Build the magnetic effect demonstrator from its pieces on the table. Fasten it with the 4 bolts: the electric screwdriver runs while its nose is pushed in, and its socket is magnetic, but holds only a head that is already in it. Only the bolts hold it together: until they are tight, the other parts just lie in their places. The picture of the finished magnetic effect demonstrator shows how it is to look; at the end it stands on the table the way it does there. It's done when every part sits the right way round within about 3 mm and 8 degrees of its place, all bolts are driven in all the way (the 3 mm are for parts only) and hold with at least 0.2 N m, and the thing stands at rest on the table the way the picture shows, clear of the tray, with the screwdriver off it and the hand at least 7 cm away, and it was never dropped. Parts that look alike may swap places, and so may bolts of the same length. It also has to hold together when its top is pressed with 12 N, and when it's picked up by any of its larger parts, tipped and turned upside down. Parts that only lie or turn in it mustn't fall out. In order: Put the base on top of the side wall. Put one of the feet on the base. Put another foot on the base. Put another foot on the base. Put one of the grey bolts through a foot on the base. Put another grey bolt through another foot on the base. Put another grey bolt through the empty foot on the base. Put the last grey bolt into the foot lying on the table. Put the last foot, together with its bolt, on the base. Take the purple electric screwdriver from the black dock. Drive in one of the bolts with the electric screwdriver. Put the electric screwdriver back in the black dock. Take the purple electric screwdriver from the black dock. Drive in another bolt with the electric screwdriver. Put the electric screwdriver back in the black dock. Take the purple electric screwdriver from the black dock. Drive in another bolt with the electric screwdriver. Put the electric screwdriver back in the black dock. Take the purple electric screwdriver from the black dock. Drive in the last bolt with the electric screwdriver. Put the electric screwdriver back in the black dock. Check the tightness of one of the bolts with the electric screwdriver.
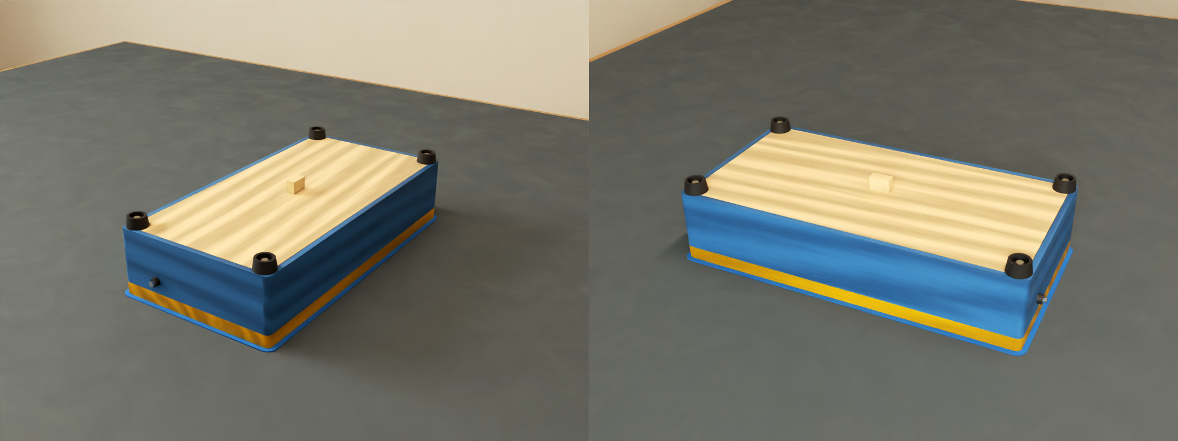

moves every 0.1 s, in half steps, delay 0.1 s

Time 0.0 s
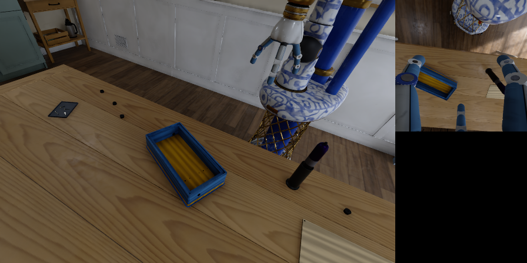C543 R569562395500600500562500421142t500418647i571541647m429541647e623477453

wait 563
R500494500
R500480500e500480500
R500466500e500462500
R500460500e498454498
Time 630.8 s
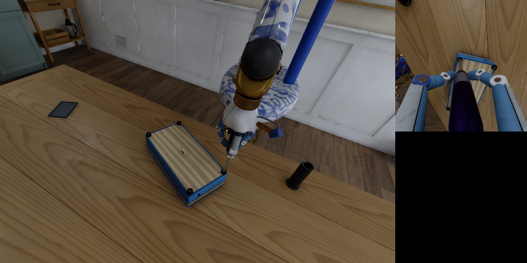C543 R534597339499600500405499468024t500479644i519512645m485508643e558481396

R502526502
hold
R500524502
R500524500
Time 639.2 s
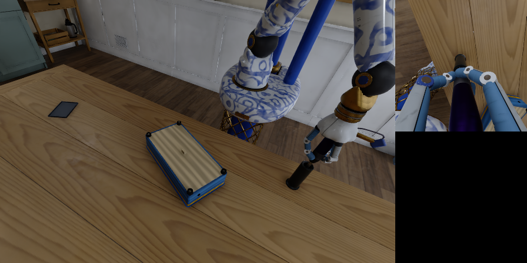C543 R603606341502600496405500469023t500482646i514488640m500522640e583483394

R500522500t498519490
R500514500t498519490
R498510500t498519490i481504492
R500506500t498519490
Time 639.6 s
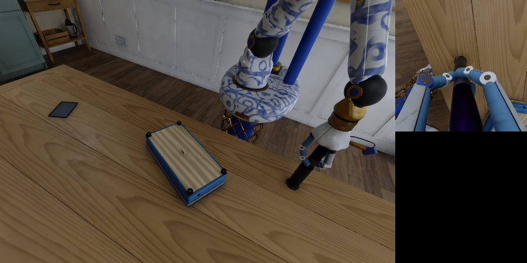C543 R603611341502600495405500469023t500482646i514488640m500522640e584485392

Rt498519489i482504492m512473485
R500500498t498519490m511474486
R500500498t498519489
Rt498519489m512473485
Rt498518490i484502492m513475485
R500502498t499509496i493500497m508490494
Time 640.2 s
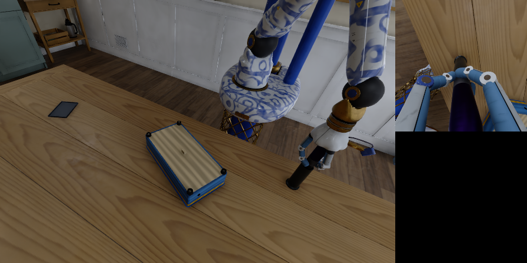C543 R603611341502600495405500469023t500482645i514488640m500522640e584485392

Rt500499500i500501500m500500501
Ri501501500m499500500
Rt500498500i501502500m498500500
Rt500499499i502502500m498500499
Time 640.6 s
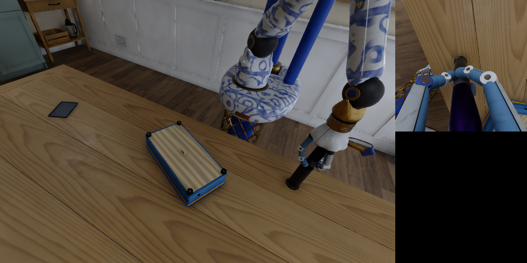C543 R603612341502600495405500469027t500480646i515488640m499524641e584485392

Rt500497500i503503501m497500500
R500500500t500490500i514512504m487500503
Ri514520506m480497505
Rt500494500i508519505m475492505
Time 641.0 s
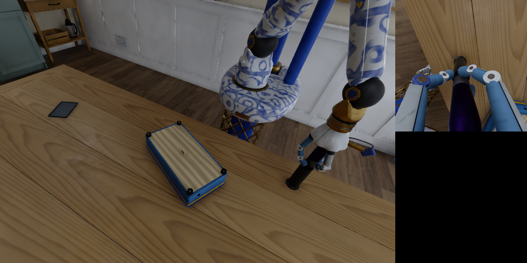C543 R603612341502600495405500469037t500472646i525498643m489524643e584485392

Rt500500501i501514503m485494504
Rt500496500i502511501m489496501
Rt500491501i507510501m491502501
Rm493502500
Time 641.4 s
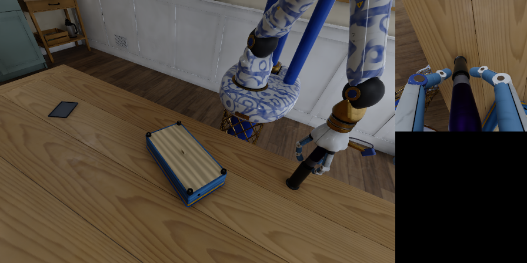C543 R603612341502600495405500469050t500467646i529515646m471517646e584485392

Rt500494500
Ri502502500
hold
R500492500
R500480500
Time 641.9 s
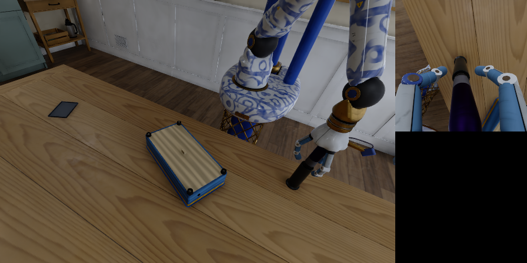C543 R603611341502600495405500469062t500461647i534519647m467519647e584485392

R500460500
R498438502
R498422502
R500412502
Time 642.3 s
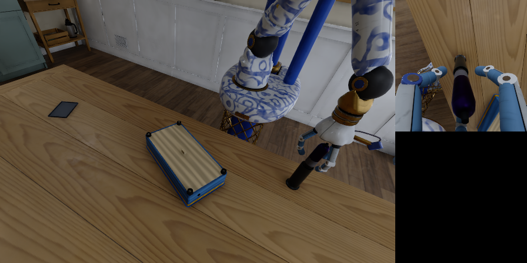C543 R603601341502600495405500469062t500461646i534519647m467519647e582479400

R500416500
R502426498
R502444498
R500462500
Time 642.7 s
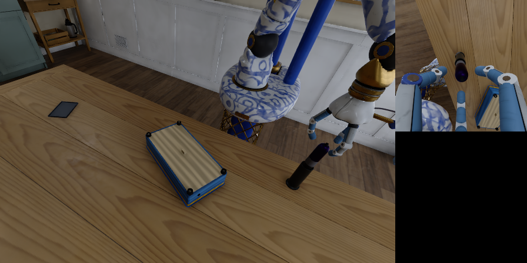C543 R603584341502600495405500469062t500461646i534519647m467519647e579475408

R498478500
hold
hold
hold
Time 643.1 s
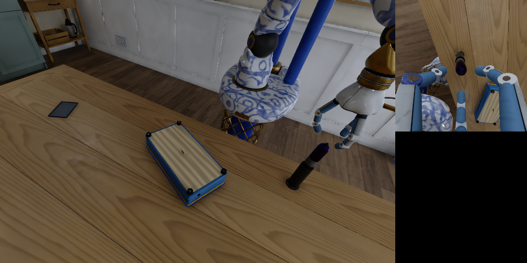C543 R603581341502600495405500469062t500461646i534519647m467519647e578475409

hold
hold
hold
hold
hold
R500498500
hold
hold
hold
hold
R500500500
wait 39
R500500500t500501500i499500500m501500500
R500506500506500503500
R498512500510500505500
R498510500510500505500
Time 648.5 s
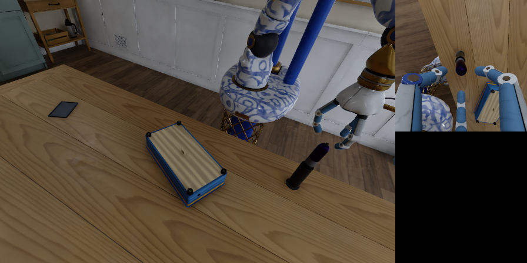C543 R603581341501600498405500469061t500462647i533519647m467520647e579476407

hold
hold
hold
hold
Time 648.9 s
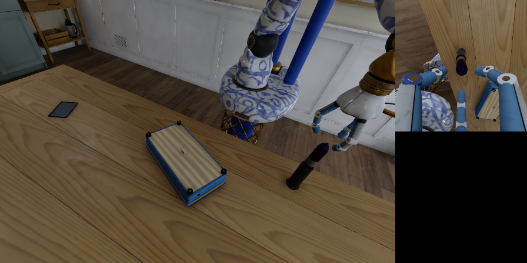C543 R603582341499600501405499469061t500462647i533519647m467520647e580476406

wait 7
R500506502t500496500i503502500m496501500
R498520504
R497538506
R499554508i502501500
R501566508
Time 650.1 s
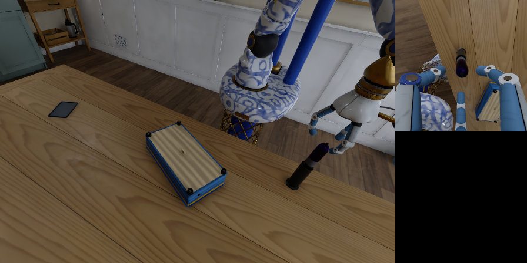C543 R602588342499600501405499469067t500458646i535521647m464520647e581478403

R502574502
R498572500
R498562500
R498548502
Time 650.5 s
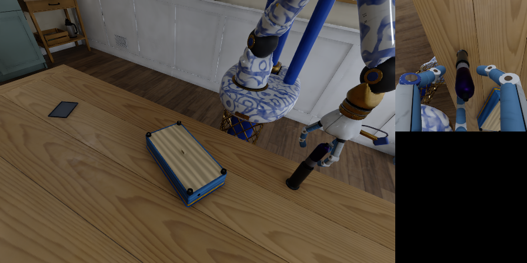C543 R602603343499600501405499469068t500458646i536521647m464520647e584483395

R500532502
R500522500
R500516500
R500514500
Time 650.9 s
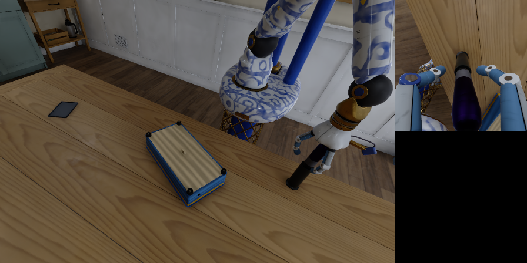C543 R602610343499600501405499469068t500458646i536521647m464520647e585485391

R500514500
R498510500
R498508500
hold
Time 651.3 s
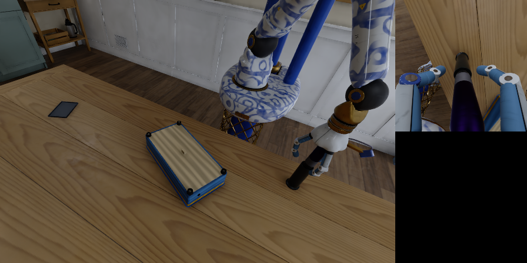C543 R602612343499600501405499469068t500458646i536521647m464520647e585486390

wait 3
Rt500505500i496497500m505498500
hold
Rt500505500i496497500
Ri496498499m504498499
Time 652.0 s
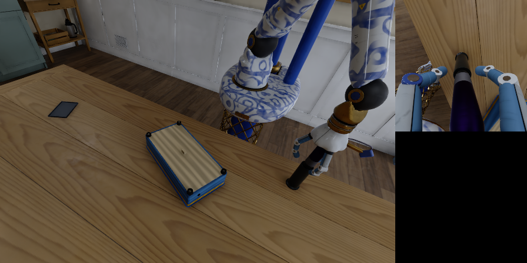C543 R602612343499600500405499469059t500463647i533519647m468519647e585486391

Rt500506499i492495498m508495498
Rt500509498i489494497m511493497
Ri490495498
Rt500509498i490495497m510495497
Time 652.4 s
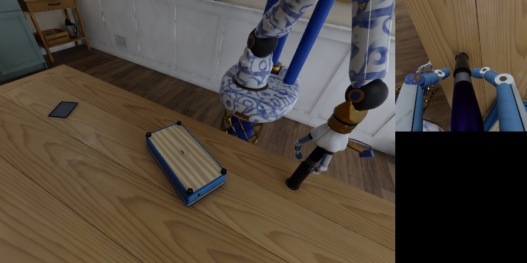C543 R602612343499600500405499469040t500471645i524514644m477513644e585486391

Rt500507499i492495498m508496498
Rt500497502i505503502m494504503
Rt500498503i505503503m495503504
Rt500498501i500500501m497501502
